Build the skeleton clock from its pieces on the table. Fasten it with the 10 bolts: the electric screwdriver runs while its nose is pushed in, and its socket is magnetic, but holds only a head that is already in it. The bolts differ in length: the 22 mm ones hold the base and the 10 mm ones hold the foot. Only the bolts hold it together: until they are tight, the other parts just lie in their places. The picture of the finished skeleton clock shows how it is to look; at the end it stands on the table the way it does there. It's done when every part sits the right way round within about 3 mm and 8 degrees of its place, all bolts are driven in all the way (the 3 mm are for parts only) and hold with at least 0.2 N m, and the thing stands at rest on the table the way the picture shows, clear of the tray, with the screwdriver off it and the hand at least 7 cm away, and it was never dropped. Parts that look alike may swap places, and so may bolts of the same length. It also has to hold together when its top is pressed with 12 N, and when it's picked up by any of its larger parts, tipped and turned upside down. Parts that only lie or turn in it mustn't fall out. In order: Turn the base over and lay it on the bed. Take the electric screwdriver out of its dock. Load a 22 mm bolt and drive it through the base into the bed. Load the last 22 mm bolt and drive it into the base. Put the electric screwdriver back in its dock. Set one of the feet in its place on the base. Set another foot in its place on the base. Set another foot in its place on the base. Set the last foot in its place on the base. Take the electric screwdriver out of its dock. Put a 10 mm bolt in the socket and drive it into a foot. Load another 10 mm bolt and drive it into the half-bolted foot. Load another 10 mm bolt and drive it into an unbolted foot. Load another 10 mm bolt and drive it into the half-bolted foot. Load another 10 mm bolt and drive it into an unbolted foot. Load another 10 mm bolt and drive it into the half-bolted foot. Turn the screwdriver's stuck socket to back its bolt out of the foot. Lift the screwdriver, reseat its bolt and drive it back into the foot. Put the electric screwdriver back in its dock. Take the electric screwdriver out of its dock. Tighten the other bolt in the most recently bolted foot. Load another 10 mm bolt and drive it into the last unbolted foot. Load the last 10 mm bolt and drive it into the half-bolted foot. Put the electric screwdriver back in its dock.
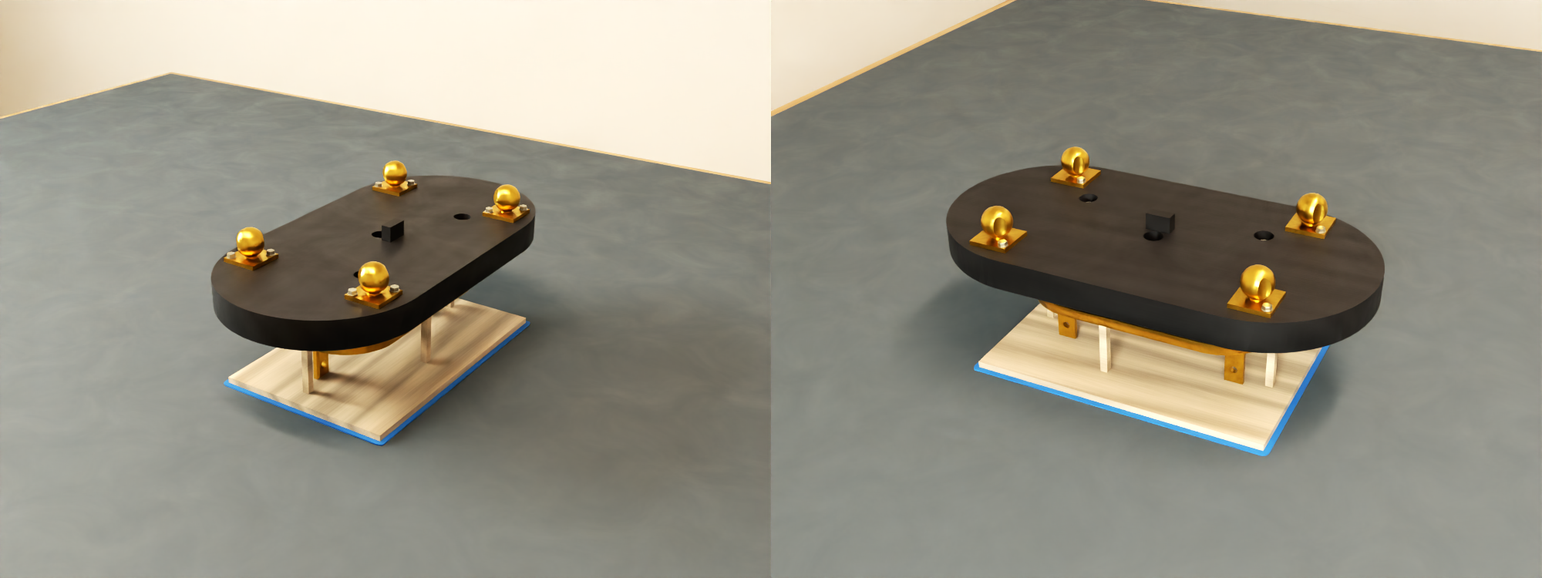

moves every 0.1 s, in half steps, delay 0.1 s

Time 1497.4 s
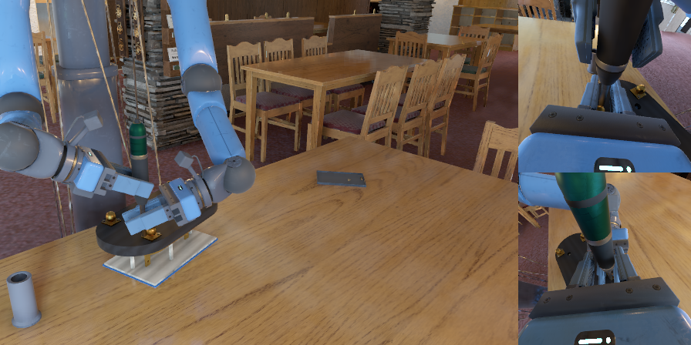C523 R451588453576547546550503414040e375569499 L441606449412529462460499592024e468558540

hold
hold
R500498500500500500460
hold
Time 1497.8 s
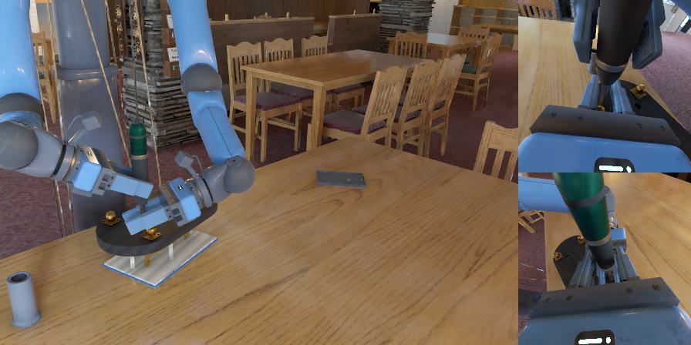C523 R451588453578546542546504411040e374569501 L441606449412529462460499592024e468558540

hold
hold
hold
hold
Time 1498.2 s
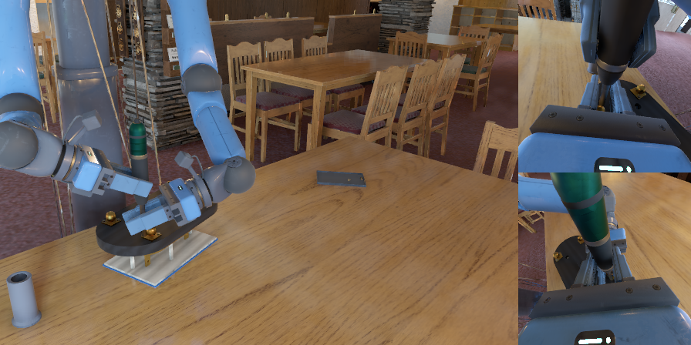C523 R451588452578546542546504411030e374569501 L441606449412529462460499592024e468558540

hold
hold
hold
hold
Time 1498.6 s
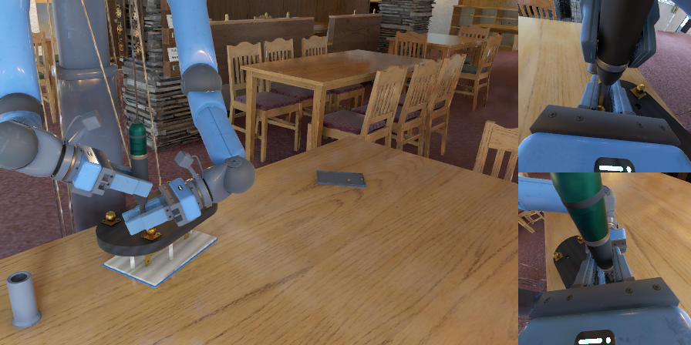C523 R451588452578546542546504411030e374569501 L441606449412529462460499592024e468558540

hold
hold
hold
hold
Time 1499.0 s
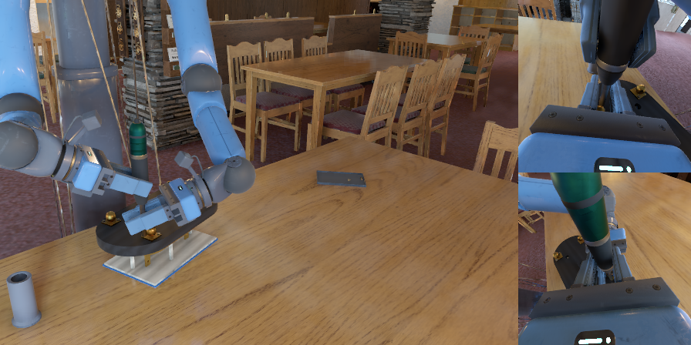C523 R451588452578546542546504411030e374569501 L441606449412529462460499592024e468558540

hold
hold
hold
hold
